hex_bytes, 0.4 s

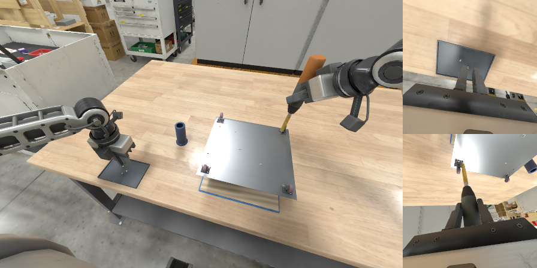R 262 251 379, -19 73 65, -96 0 -28, 34. L -255 454 309, 2 100 1, 97 -2 -25, 13. Base. Head 16 46. Camera 507, 0 72 70, 100 0 0

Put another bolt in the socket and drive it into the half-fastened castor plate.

800800800800800800FFE7DF7D69168387D47D3E5E800800800800800
